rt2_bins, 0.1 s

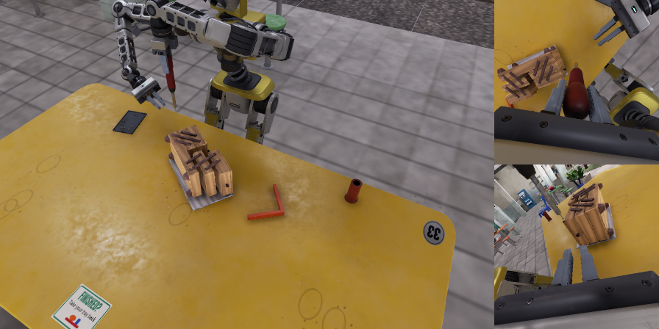R 308 -187 150, 28 93 -25, 89 -35 -29, 14. L 330 -86 366, 2 -2 -100, -94 -34 -1, 34. Base. Camera 1148 668 1008, -60 -32 -73, -47 88 0

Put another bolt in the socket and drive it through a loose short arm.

0 129 123 125 123 148 122 222 135 143 128 128 128 128 254 128 128 128
